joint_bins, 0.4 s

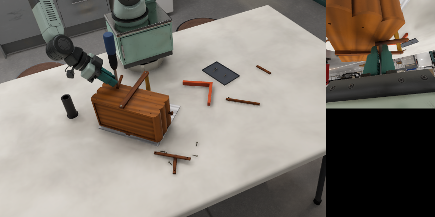R joints 89 53 50 117 -3 45 -115, 316 -216 187, 20 64 -75, -95 31 1, 10. Camera 1240 -337 920, -67 22 -70, 39 92 -8

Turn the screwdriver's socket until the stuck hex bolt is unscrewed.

106 139 127 100 106 172 109 1
